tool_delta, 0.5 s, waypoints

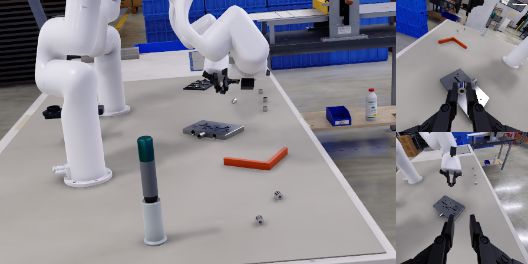R 101 376 1673, -4 44 90, 100 10 -1, 28. L 40 459 1939, 2 38 -92, -94 -30 -15, 15. Camera 588, -2 30 95, 100 7 0

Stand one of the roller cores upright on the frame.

R482458600514538559500 L527513543479537453485
